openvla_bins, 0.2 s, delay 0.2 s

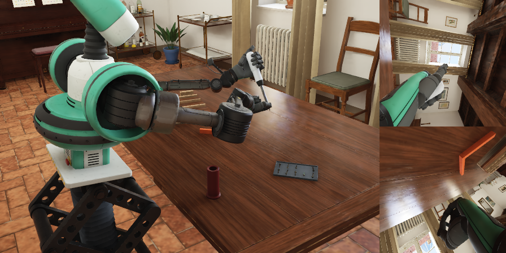R 322 -80 1478, 95 -9 31, -29 20 94, 0, tips 18 41 106, 19 53 107, 7 45 63, -11 43 56, -22 41 51. L 281 -299 1466, 59 -53 -61, -63 17 -76, 0, tips 66 -96 78, 21 -38 84, 5 -32 74, -11 -31 70, -28 -40 74. Base. Camera 706, -4 -91 -41

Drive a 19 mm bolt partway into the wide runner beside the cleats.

128 129 128 131 141 127 0 128 128 128 128 128 128 128 128 128 128 128 128 128 128 128 130 128 130 123 115 130 0 128 128 128 128 128 128 128 128 128 128 128 128 128 128 128 128 128 128
